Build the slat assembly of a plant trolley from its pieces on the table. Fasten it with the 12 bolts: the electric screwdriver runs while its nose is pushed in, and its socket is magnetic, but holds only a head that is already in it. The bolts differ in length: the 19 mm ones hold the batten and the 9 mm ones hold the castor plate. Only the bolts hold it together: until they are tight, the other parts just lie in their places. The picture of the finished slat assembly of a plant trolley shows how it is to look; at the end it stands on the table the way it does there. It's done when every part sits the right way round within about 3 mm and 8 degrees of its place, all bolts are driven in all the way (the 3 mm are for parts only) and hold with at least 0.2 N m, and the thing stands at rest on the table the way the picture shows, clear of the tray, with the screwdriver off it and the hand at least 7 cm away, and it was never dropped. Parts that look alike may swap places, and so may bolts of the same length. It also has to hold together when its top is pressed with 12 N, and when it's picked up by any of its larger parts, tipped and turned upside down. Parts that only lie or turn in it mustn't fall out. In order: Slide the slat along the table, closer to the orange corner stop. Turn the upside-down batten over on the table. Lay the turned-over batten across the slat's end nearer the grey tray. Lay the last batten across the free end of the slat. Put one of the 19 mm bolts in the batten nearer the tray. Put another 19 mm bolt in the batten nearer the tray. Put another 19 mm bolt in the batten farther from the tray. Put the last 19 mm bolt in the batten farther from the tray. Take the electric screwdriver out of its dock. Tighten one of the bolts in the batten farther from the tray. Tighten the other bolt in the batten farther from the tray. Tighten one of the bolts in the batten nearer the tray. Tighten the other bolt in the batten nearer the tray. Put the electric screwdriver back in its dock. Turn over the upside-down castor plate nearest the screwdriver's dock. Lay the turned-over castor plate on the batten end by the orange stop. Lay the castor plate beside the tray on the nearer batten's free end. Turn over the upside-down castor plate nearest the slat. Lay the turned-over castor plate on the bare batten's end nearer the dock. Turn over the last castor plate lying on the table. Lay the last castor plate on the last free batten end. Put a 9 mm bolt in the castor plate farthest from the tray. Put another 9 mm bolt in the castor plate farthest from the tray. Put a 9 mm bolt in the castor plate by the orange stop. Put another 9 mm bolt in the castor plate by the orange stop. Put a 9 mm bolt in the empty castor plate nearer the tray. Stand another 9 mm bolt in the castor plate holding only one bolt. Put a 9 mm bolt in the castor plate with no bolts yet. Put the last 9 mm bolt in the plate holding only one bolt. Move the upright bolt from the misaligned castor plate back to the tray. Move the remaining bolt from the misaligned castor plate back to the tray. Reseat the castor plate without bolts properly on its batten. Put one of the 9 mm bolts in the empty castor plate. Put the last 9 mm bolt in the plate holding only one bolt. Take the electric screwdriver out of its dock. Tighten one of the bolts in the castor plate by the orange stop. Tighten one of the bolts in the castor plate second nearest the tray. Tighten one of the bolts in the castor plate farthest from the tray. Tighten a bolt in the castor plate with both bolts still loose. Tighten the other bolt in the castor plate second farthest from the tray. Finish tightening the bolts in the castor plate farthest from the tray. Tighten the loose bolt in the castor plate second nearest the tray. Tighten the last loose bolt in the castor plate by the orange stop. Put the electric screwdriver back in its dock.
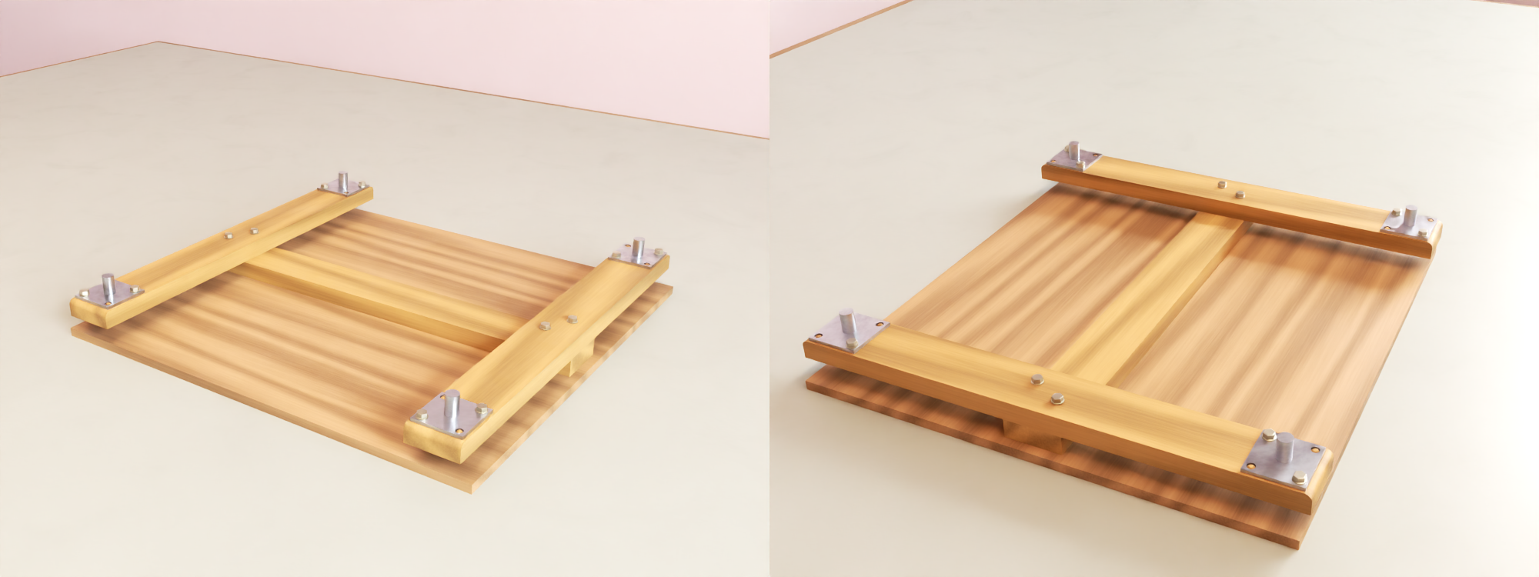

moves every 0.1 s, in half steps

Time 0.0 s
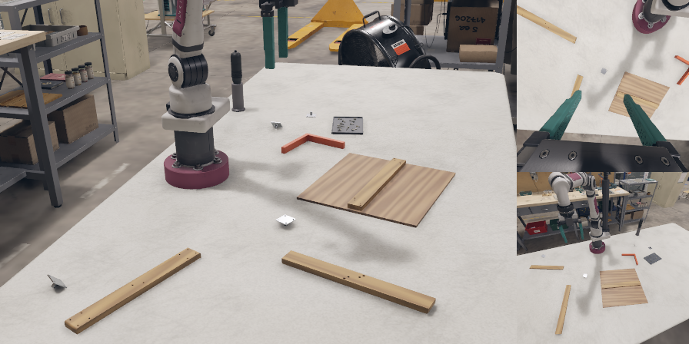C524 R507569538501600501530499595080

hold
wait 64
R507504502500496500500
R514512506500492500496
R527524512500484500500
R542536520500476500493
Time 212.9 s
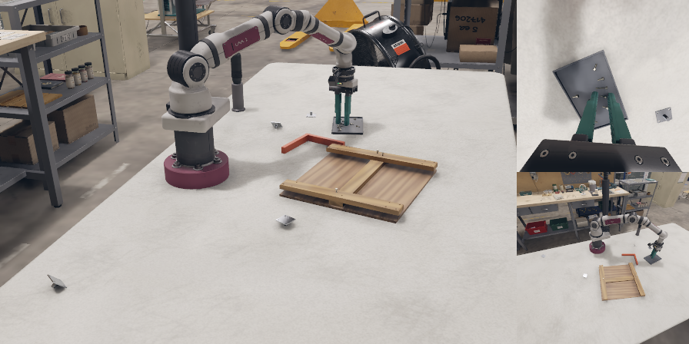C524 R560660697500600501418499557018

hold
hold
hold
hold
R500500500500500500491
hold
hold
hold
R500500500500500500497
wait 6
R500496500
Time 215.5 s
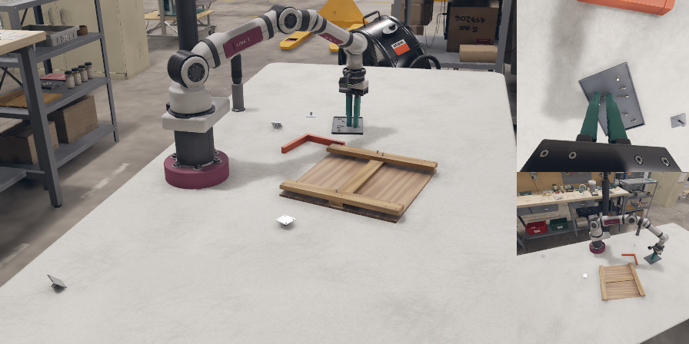C524 R567659687499600501418499557011

R502508499
R500506500
hold
hold
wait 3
R500500500500500500507
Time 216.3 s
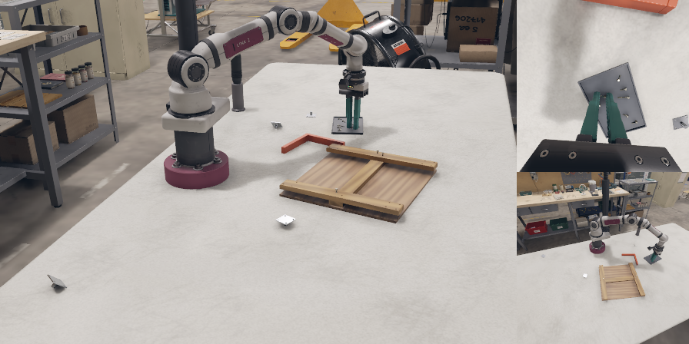C524 R567660687500600501418499557011

hold
hold
hold
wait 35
R500496500500498500500
R500492500
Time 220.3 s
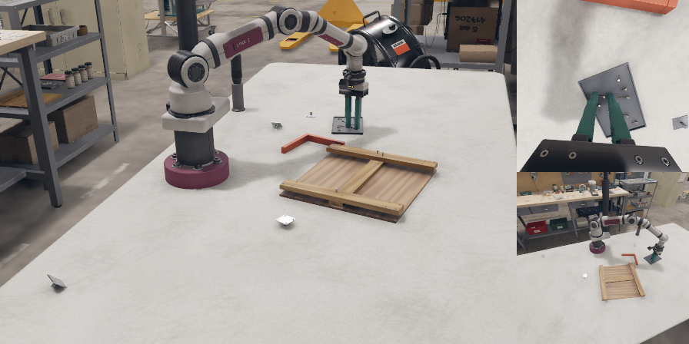C524 R567660687500600501418499557018

R498486501503492501500
R495480504504484501503
R494476506509472501500
R490478507511462501506
R488482508513454502500
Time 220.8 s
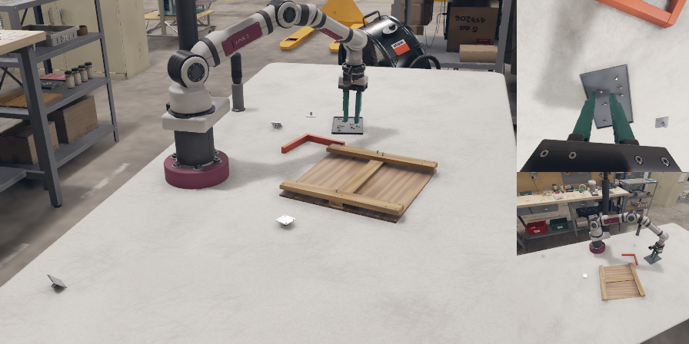C524 R565655688498600506408496539024

R487484511515450502500
R487486511515448502500
R487488511515448502505
R487490511516448503500
R487492511516448503500
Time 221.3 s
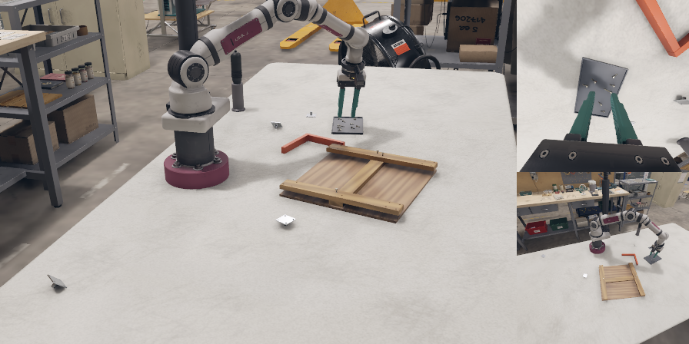C524 R562651691491598518401492492029

R486496509515448502500
R486498509515448502503
R484500509515448502500
R485502507515450502500
R485506507515454502500
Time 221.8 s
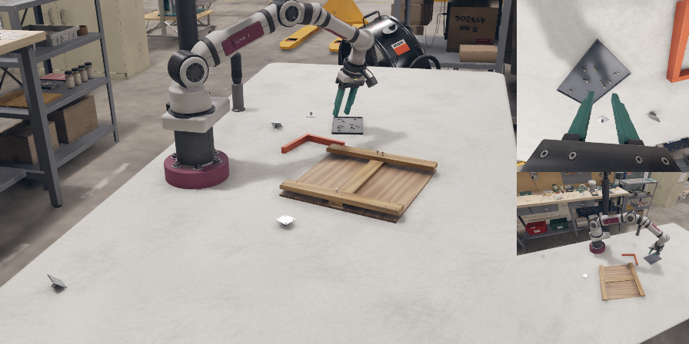C524 R558651693479595524416495446032

R487506506513458502500
R493504504509468501500
R497504503506480500500
R498504501504490501500
hold
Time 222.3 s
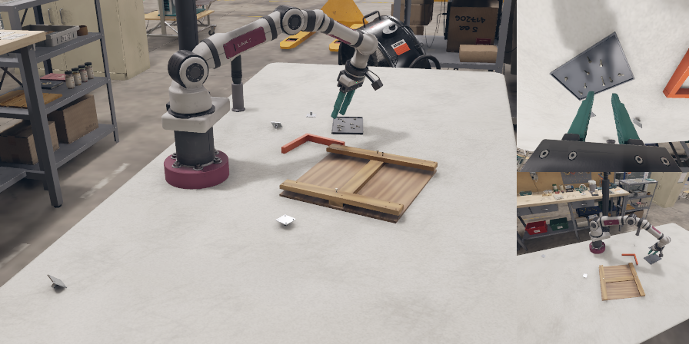C524 R556652694472593526432500426032

R500500500500500500500
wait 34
R500500500500500500495
R500502500
R500506500500500500484
R500510500
R500514500500500500492
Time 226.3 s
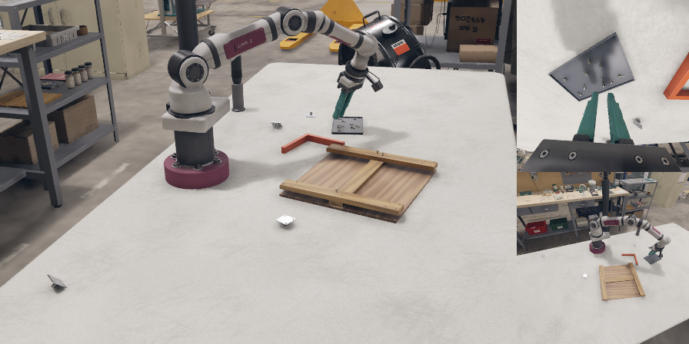C524 R556653694472593525432500426016

R500516500
R502516499
R502516499
R500516500
R500514500
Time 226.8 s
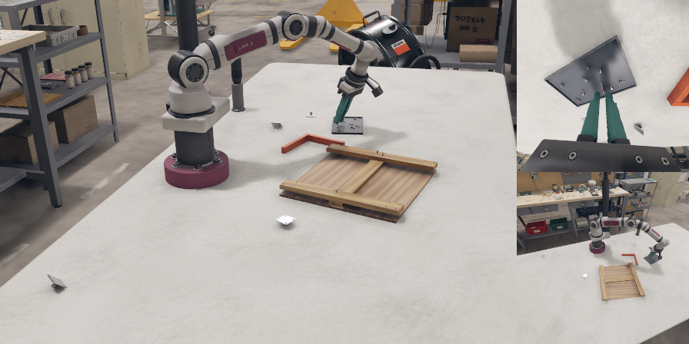C524 R556658694472593525432500426010

R500510500
R500508500
hold
R500502500
hold
hold
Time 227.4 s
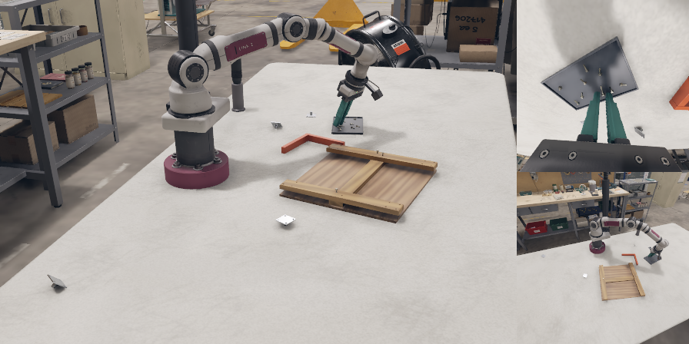C524 R556660694472593525432500426010

hold
hold
R500500500500498500490
hold
R500500500500500500500
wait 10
R500498500
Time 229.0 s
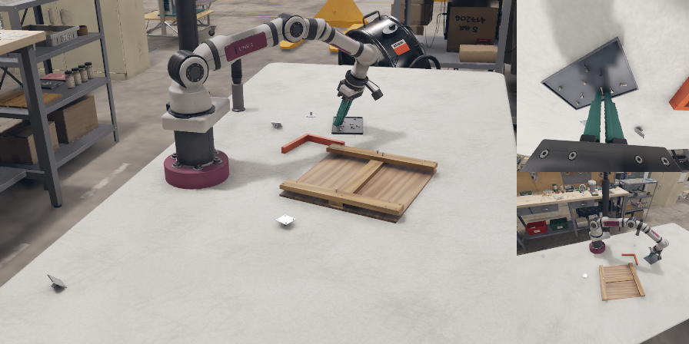C524 R556660694472593525433500426005

R501494502
R501492504
R501492504
R501494504
R504498505
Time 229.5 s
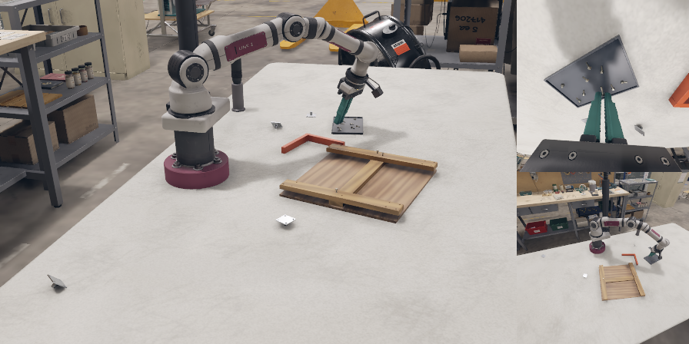C524 R556658695472593525433500426005

R501504504500502500500
R501508502
R500508500
R500506500
R500504500
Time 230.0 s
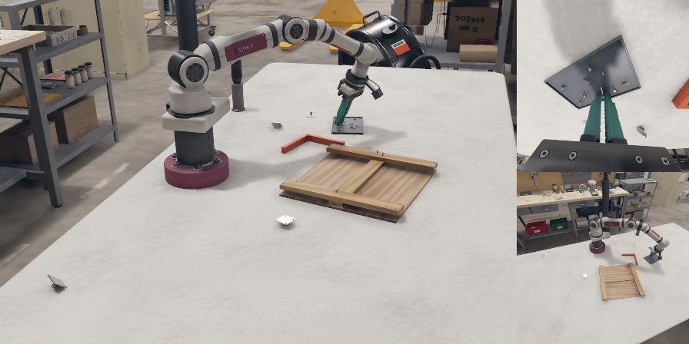C524 R556659696472593526432500427005

hold
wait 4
R500500500500500500514
R500500500500500500506
hold
hold
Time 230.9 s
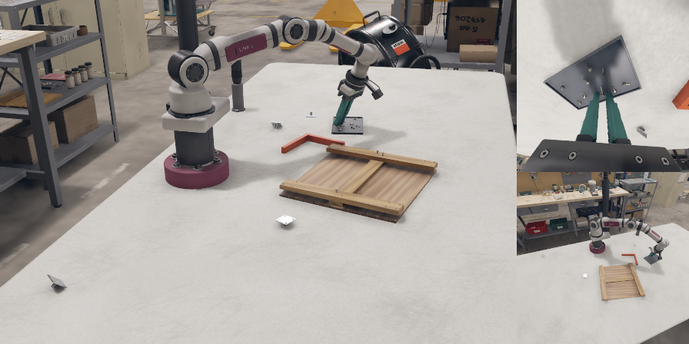C524 R556660696472593526432500427011

hold
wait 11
R500496500
R500492500499500498504
R500486500495498491500
R502482499489496485500
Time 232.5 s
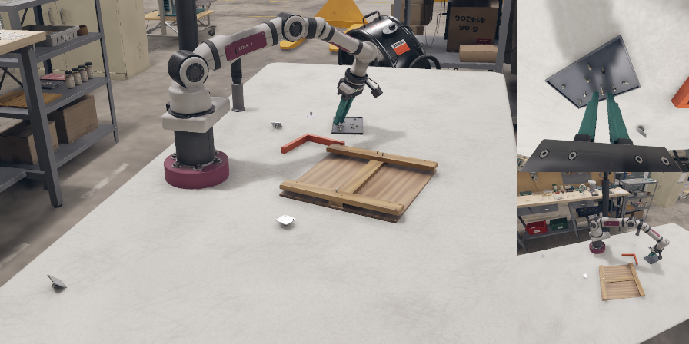C524 R556658696475594524432501426015

R501484497482492476500
R503486497475490468500
R503490497471490461500
R503492495470490457504
R503492495469488455500
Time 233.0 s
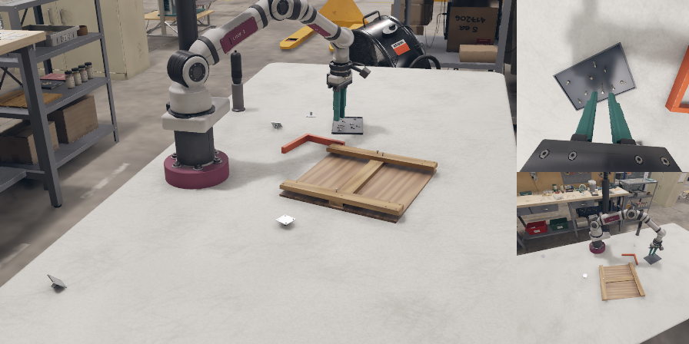C524 R557655694503600502439504421019

R505492496469488455503
R504494499467488456500
R504494499467488454500
R504494499468488453500
R502494499469490455500
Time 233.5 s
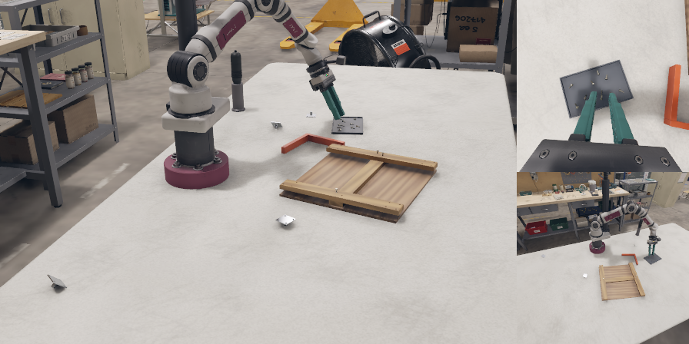C524 R558653694544587479450504413022

R502496499470490459500
R503498501474490464505
R503500501481494472500
R500500500488496483500
R500500500495498491497
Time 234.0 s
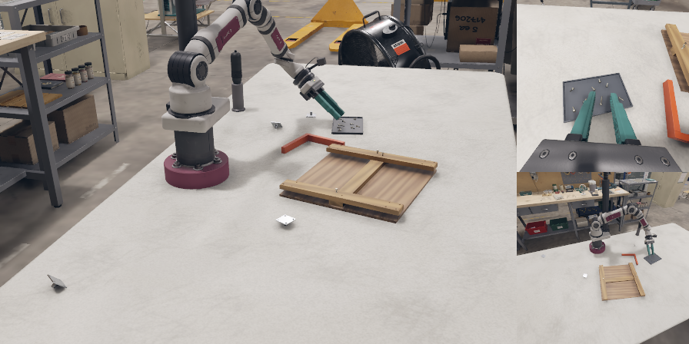C524 R558653694568566467457500410027

hold
hold
hold
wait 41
R500502500500500500503
hold
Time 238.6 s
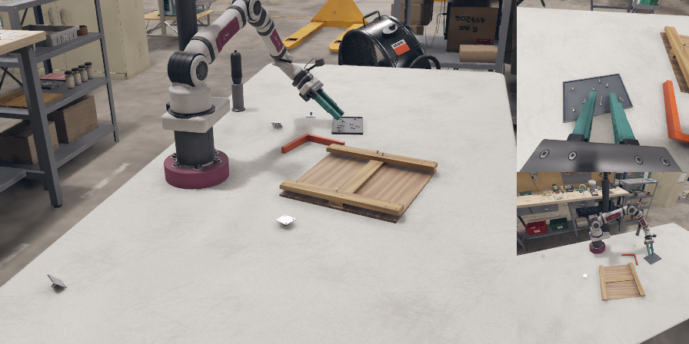C524 R558653694569565467457500410024

R500504500500502500491
R501508502500506500500
R501510502500506500485
R501512502500506500500
R501512502
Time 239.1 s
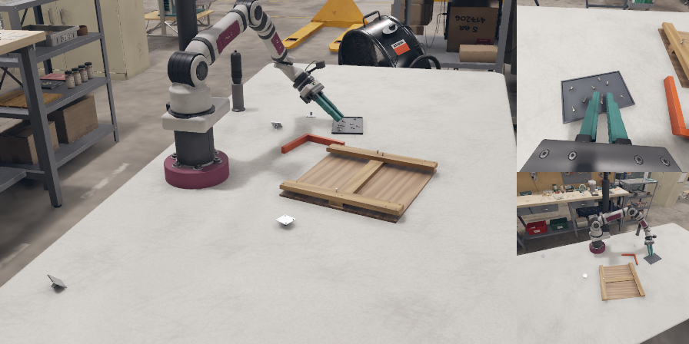C524 R559655694567565464453500412012

R500512500
R500514500500500500500
R500514500
R500510500
R501508502
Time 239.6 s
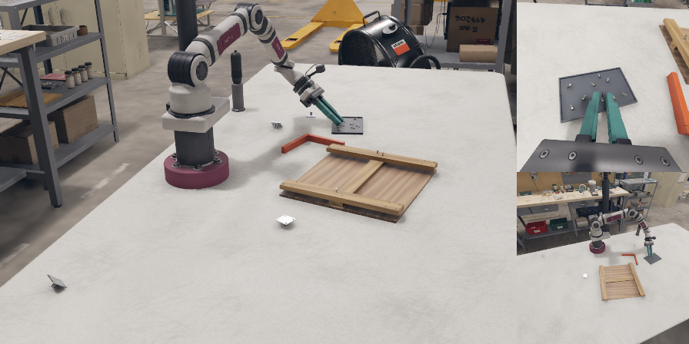C524 R559659694567565464453500412012

R503506501
R502504499
hold
R500502500
hold
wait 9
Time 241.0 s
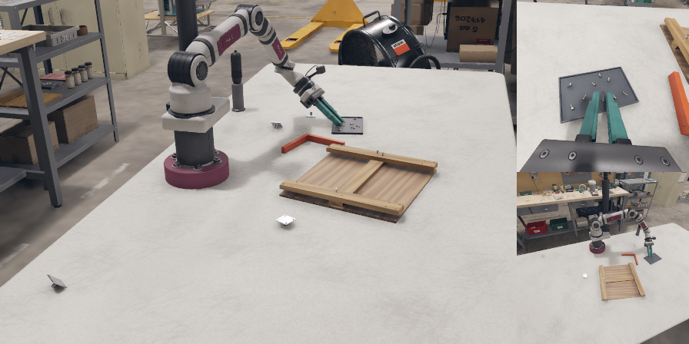C524 R559659694567564464453500412012

R499502498500500500487
hold
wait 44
R500500500
R500494500
R499486498
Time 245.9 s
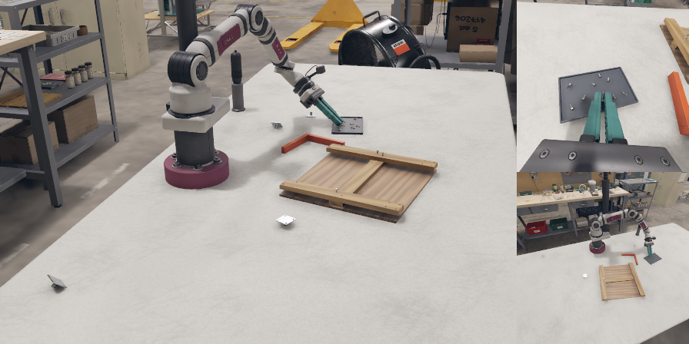C524 R559659694567564464453500412006

R501474496501502502500
R502464487501504504500
R505462469504510507500
R507464450508516512500
R511466427510520518500
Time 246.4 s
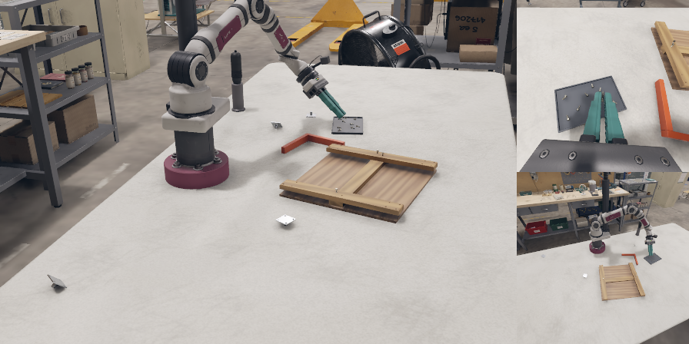C524 R560650688562569463448500415006

R510470411512524519500
R507476403515528520500
R505482402515530522500
R502486401517530522500
R500486401519528519500
